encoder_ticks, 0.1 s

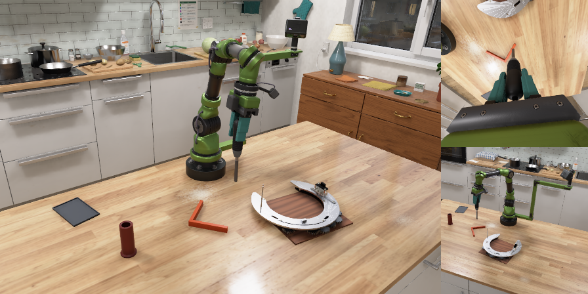R joints -6 12 -30 78 -37 110 42, 368 -155 338, -3 -15 -99, 98 -18 0, 31. Camera 1101 -796 747, -71 56 -42, 61 79 3
1976,2183,1703,2931,1623,3294,2523,31

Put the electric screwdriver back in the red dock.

2043,2204,1677,2907,1641,3286,2443,0
